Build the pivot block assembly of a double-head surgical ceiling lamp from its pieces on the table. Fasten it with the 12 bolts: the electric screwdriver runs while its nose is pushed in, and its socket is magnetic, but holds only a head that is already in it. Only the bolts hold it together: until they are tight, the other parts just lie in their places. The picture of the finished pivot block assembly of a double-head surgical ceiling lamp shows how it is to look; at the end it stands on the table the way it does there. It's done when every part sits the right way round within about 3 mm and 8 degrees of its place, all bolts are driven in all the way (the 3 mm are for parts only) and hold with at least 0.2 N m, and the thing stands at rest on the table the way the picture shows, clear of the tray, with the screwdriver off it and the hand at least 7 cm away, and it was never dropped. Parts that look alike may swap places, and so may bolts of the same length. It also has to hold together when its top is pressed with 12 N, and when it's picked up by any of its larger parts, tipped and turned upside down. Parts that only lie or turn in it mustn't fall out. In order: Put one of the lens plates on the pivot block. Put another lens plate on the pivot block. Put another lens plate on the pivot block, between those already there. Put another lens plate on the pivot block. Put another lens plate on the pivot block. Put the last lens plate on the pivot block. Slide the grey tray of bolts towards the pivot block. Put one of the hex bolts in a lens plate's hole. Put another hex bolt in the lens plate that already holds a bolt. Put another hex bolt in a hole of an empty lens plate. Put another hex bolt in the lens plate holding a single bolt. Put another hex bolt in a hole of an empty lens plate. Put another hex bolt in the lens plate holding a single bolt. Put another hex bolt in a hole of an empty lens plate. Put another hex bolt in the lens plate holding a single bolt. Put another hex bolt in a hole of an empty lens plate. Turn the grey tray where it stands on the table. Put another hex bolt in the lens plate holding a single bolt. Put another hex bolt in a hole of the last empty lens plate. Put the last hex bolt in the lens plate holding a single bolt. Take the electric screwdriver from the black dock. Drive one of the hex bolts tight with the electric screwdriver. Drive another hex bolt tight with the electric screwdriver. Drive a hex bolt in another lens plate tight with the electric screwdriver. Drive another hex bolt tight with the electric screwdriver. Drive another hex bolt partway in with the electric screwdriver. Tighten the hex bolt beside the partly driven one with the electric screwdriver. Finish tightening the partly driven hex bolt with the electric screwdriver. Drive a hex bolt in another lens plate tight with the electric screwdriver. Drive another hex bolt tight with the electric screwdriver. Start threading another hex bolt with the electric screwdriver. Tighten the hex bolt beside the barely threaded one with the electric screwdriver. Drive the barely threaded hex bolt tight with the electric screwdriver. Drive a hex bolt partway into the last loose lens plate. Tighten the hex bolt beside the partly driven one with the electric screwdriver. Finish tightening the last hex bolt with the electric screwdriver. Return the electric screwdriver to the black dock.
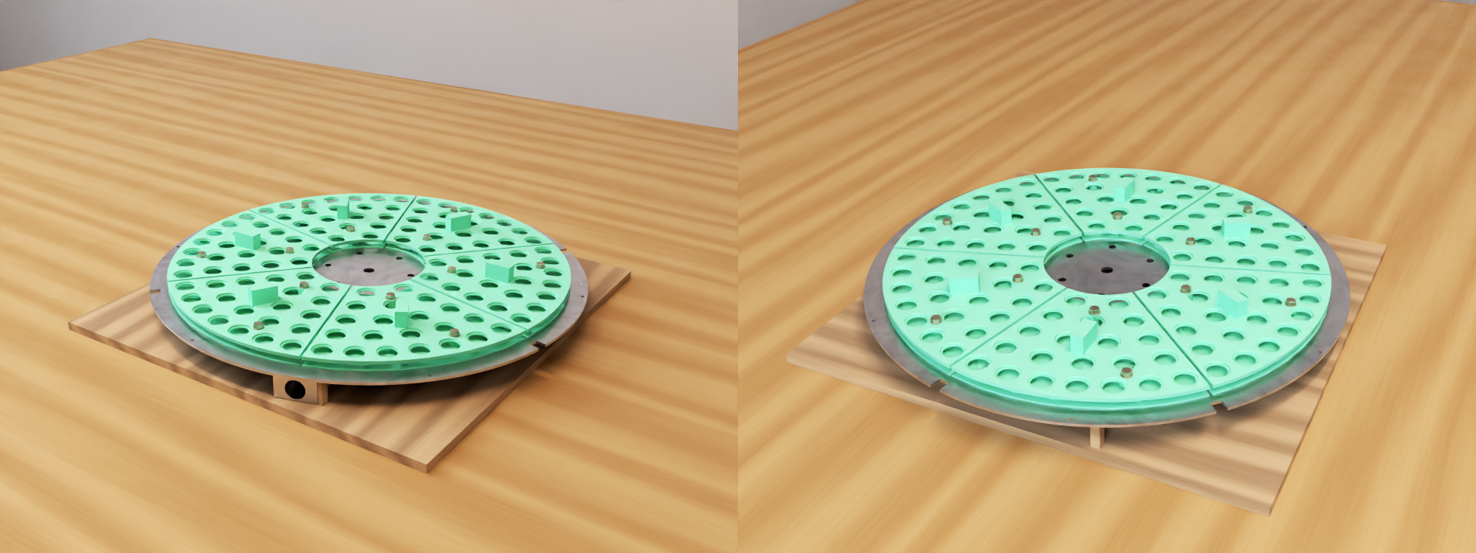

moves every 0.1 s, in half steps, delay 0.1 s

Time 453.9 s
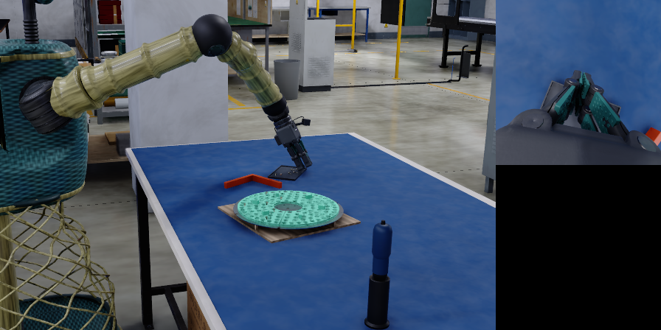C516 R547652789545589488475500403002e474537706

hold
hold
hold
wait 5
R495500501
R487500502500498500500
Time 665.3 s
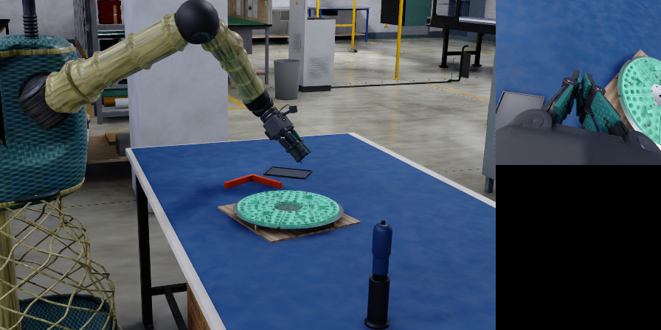C516 R542634749555579472455499411006e463529668

R508504394529504554500
R505508392527504550500e470560395
R504508394523504544500
R501508394518504536500e475552428
R499504398514504529500
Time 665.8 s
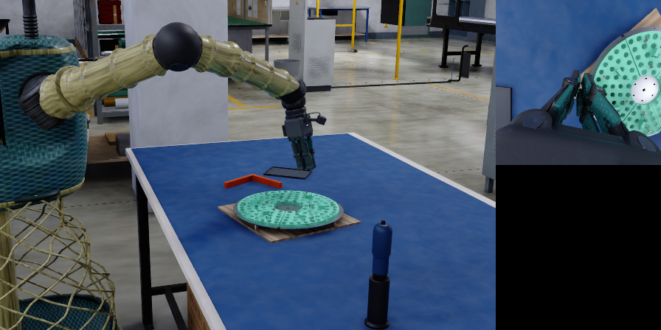C516 R544635720514599494452501412006e454543641

R497506406509504521500
R494508414505504512500e474532453
R494512430501504505500
R496516442
R498518460
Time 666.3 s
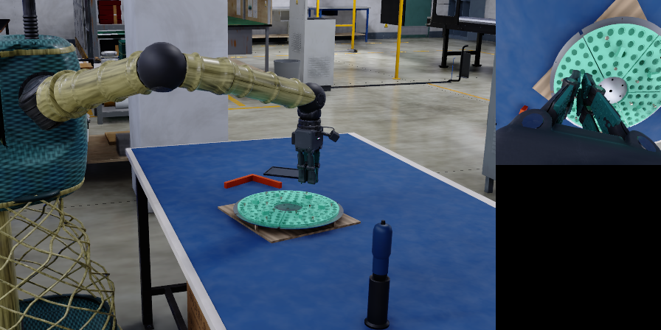C516 R543638697500600501449500414006e447551629

R497522473
R496524484500502500500
R498522492
R498516499
R499510502
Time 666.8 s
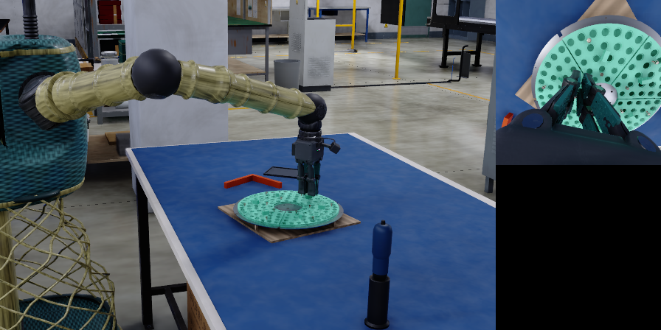C516 R543644691500600501448500414006e447553627

R499506502
hold
R499502502
R499500502
hold
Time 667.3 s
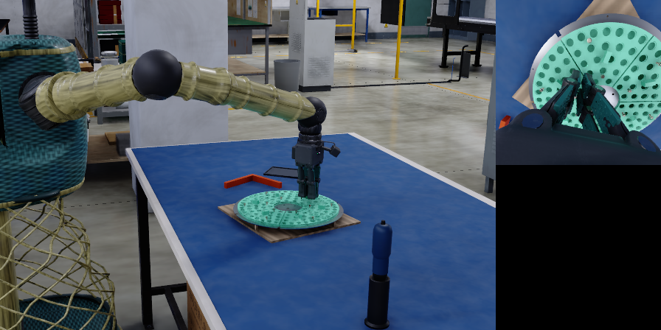C516 R543646691500600501449500414006e447553627

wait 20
R499500502
R499502502
R499502502
R497502501
R497504501498500499500
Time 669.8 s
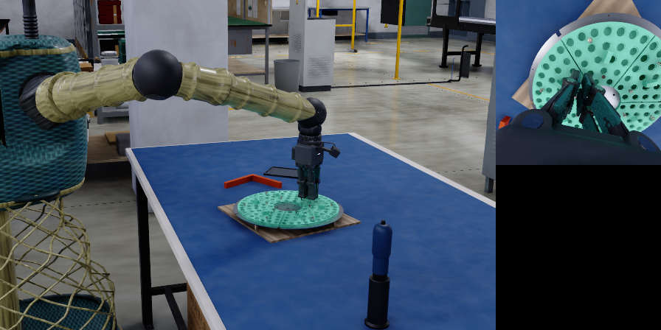C516 R543646691500600501449500414006e447553627

R499504502
R499504502
R500504500
R500504500
R500504500
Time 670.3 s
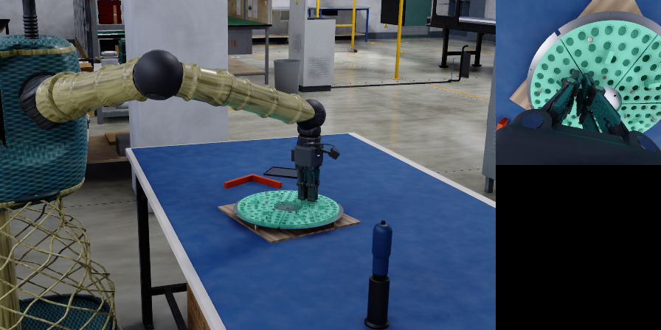C516 R543648691500600500449500414006e447553627

R498502499
R498502499
hold
hold
hold
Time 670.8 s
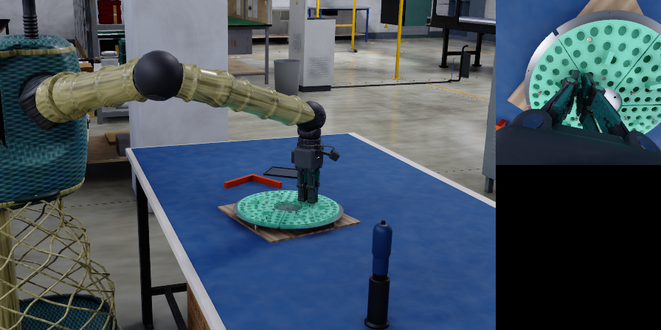C516 R543649691500600500449500414006e447554627

hold
hold
hold
hold
hold
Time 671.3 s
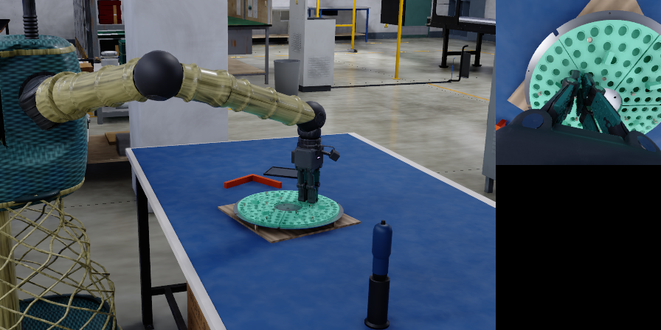C516 R543649691500600500449500414006e447554627

hold
hold
hold
R499500502500500500514
R499500502500500500507
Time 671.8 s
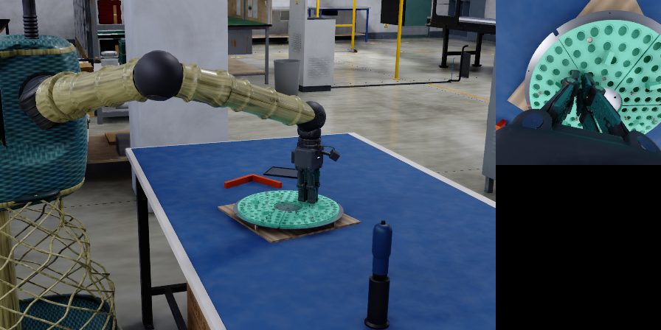C516 R543649691500600500449500414006e447554627

hold
R500498500
hold
R499496502
R499494502
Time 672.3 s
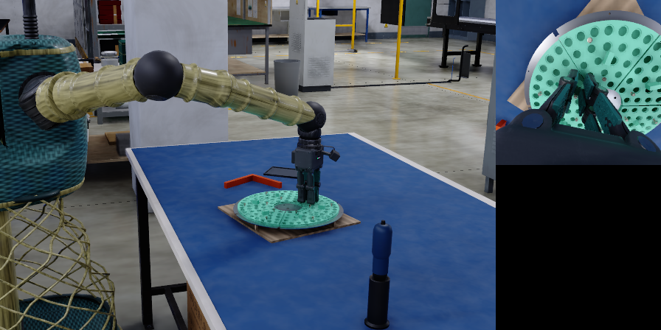C516 R543649691500600500449500414013e447554627

R499488502e498504496
R499482502500500500513
R500478500
R499474502500500500521
R499478502
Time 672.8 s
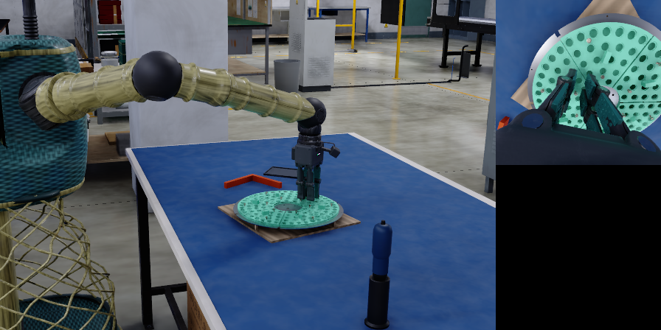C516 R543645691500600500448500414033e446553627

R499480502
R499484502
R499488502
hold
hold
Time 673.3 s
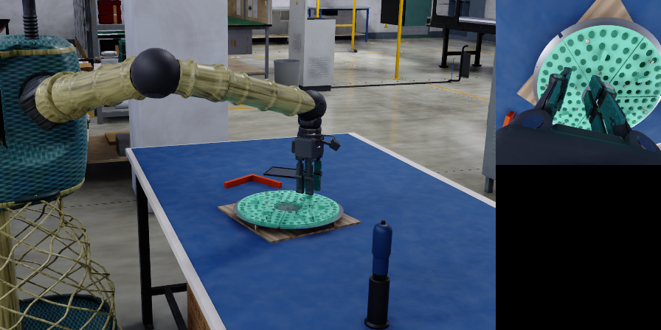C516 R543641691500600500448500414034e446552626

hold
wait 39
R499496502
R499494502
R499492502
R496490502
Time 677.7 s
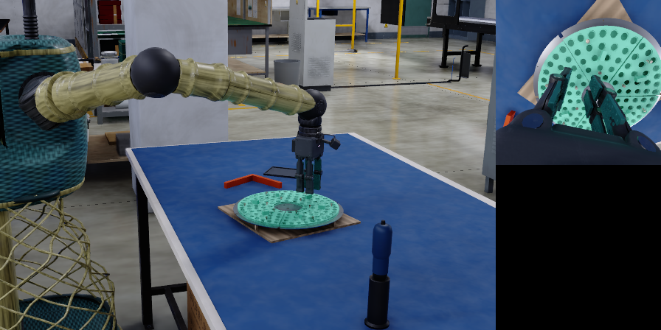C516 R543640691500600500448500414034e446552626

R493486505
R485482510
R474476517
R464470526
R454466531e485494487
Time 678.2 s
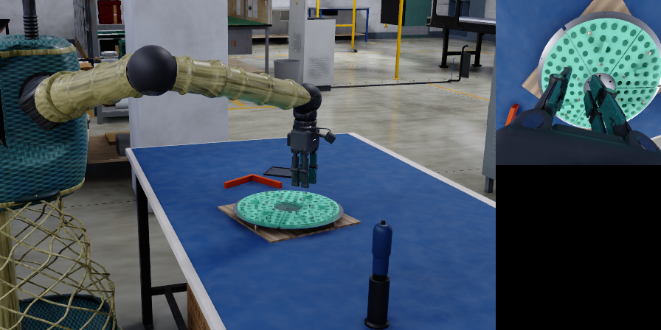C516 R537635695500600500448500414034e443550625

R445464540
R434462547
R426456552
R422454554e483490490
R422456554
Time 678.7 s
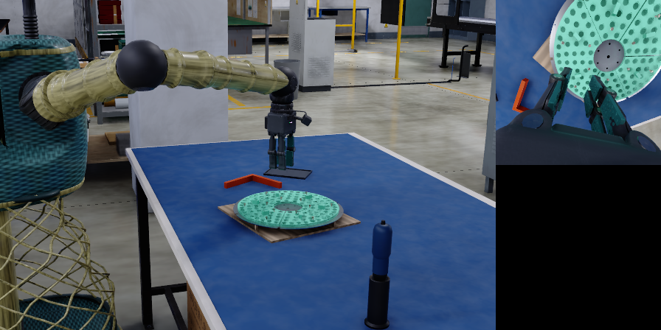C516 R520624707501600500449500414034e438547621

R424458551
R423456553
R420456555e492480502
R421456556
R422456554
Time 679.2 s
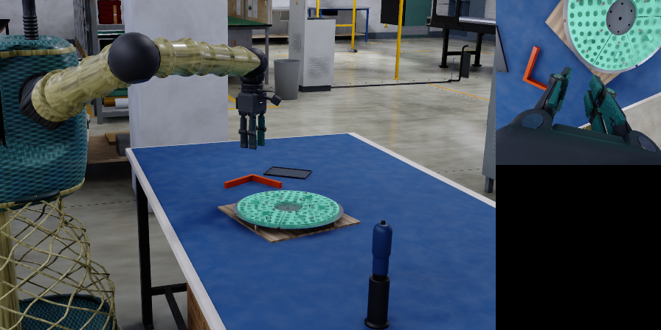C516 R499613721501600500449500414034e434542620

R422456554
R422456554e500470516
R424456555
R425458554
R426460552
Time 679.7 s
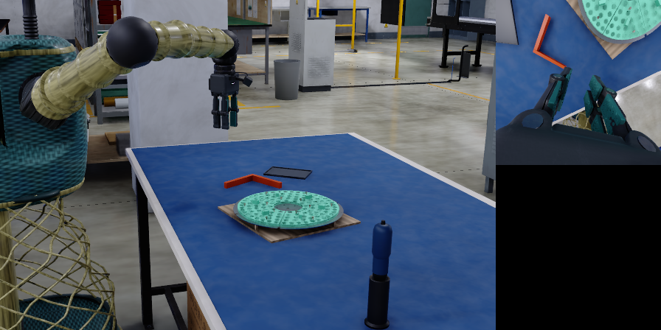C516 R478601735501600500448500414034e433532624

R434462547
R444466541e501470522
R455474534
R464482526
R476486518
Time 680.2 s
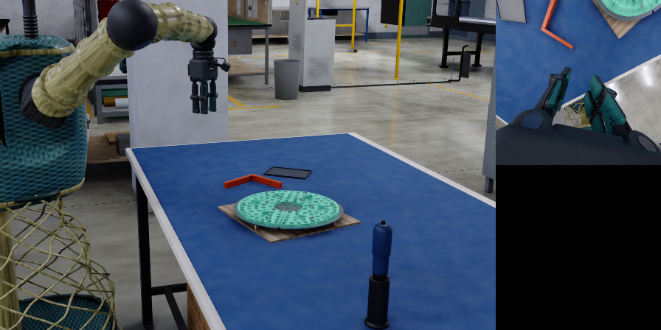C516 R464593745500600500448500414034e433524630

R484490512
hold
hold
hold
hold
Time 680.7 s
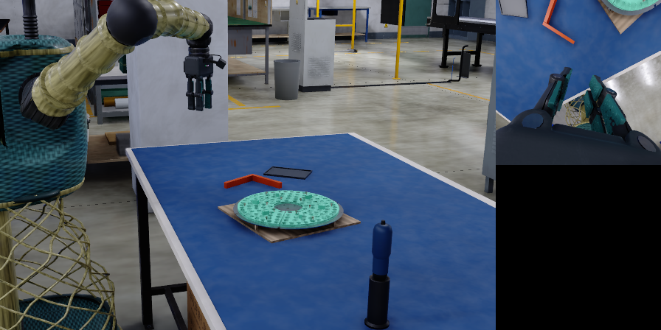C516 R462592746500600500449500414034e433522630

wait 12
B500500502
R499500506500498500500 B500500506
R501500514 B500500513
R502500524500496500500 B500500520
R501498531500494500500 B500500526
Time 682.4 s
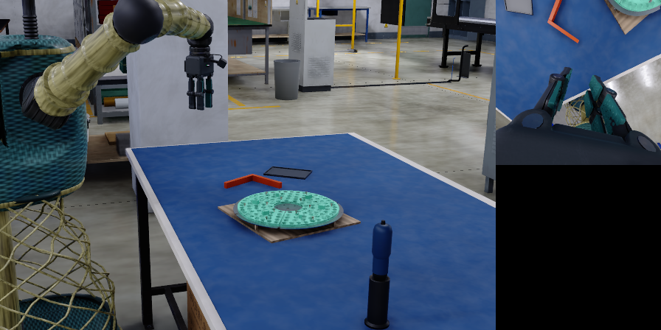C516 R463592754500600500453500412034e439521637

R500498532500494500500 B500500533
R498500531500494500500 B500500539
R498502531500494500500 B500500546
R496500530500494500500 B500500551
R495498529500494500500e512492528 B500500557
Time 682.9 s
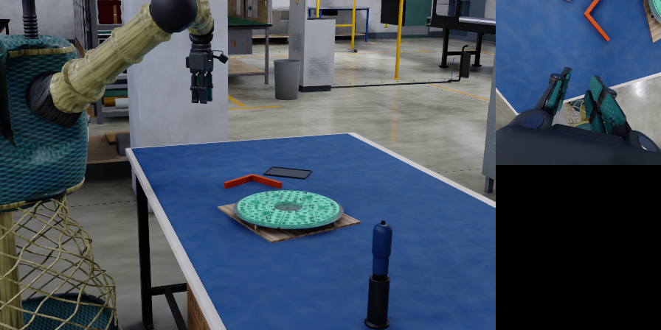C516 R461592784500600500473500404034e458516666

R494498527500494500500 B500500562
R495500525500494500500 B499500567
R493500524 B499500571
R491500520500496500500 B500500574
R490500517 B500500577
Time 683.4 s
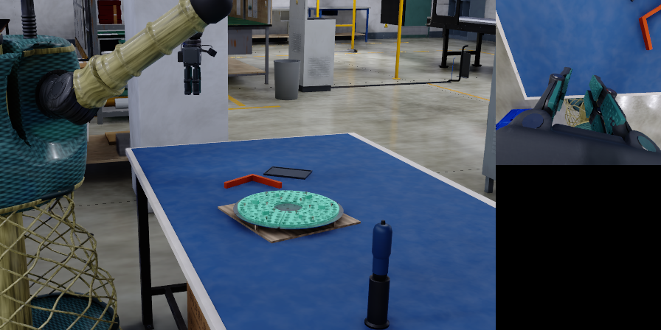C516 R447592825500600499503499400034e477514711

R491500516500498500500 B500500580
R491498511501498498500 B500500583
R491498511501496498500 B500500584
R493500508 B499500584
R495500504 B499500585
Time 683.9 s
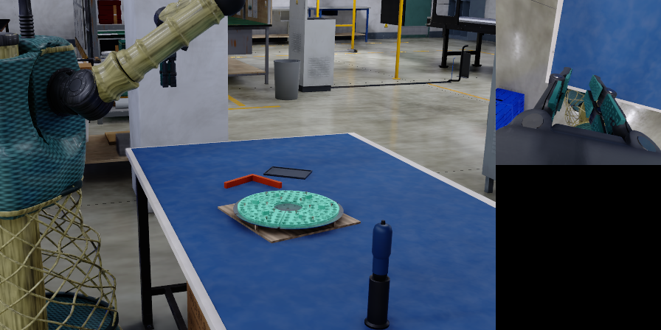C516 R418592864500600499536499407034e483512766

B500500585
R497500501 B500500585
B500500583
R502500497 B500500581
R505498496 B500500579
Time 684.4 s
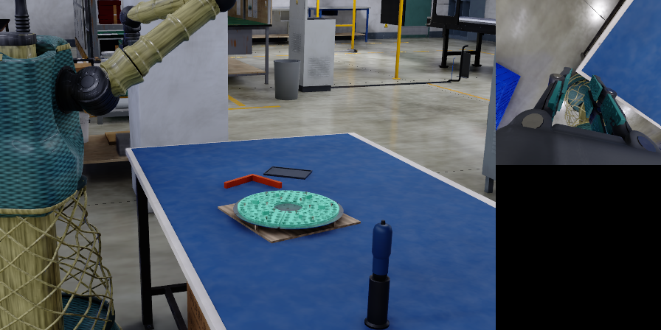C516 R380592889501600500563499422034e472512816

R507498495499502502500 B500500576
R510500494e514512492 B499500573
R512500495500504500500 B499500569
R515500495 B500500564
R516500496500504500500 B500500559
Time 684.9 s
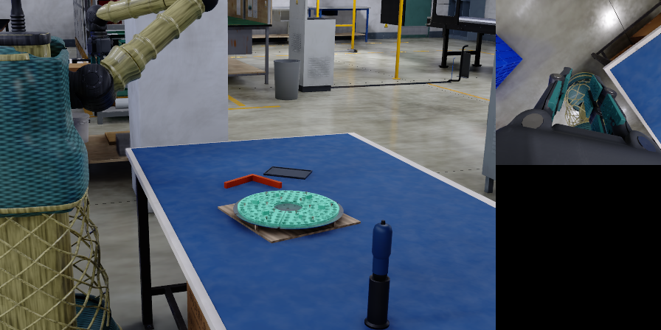C516 R347592900500600499580499440034e455514853

R519500495500504500500 B500500554
R522498494502504501500 B500500549
R524498495500504500500 B500500543
R525498496500506500500 B500500537
R527500497500506500500 B500500530
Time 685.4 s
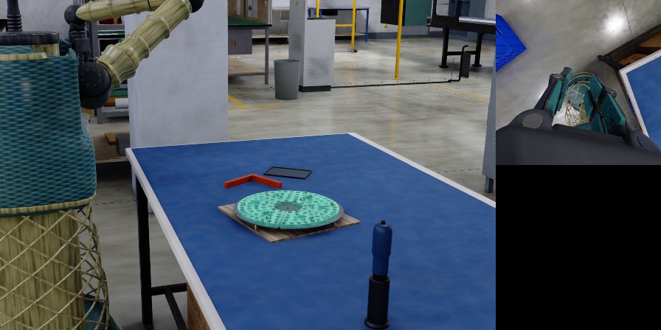C516 R328592902500600499587500451034e442516872

R529500498500506500500 B500500523
R529498498500506500500 B500500517
R530498496500506500500e530520487 B500500510
R530500496501506498500
R529502498501506498500
